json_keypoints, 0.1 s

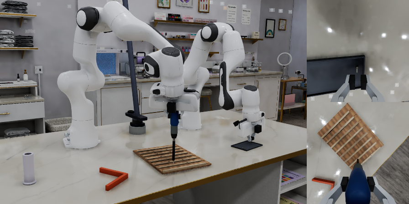R 567 -156 231, -22 26 -94, 76 65 0, 34. L 503 415 30, -2 14 -99, -10 98 14, 10. Camera 1574 -923 509, -82 54 -17, 55 84 1
{"right": {"points": [594.3, -187.3, 343.4, 546.9, -173.9, 230.7, 587.9, -138.5, 230.6]}, "left": {"points": [504.8, 398.5, 149.0, 501.4, 430.3, 32.3, 504.4, 400.6, 28.0]}}

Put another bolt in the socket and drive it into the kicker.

{"right": {"points": [594.5, -187.3, 342.5, 559.9, -163.0, 229.8, 575.3, -149.7, 229.7]}, "left": {"points": [504.9, 396.1, 144.7, 501.2, 429.7, 28.6, 504.1, 400.2, 23.9]}}
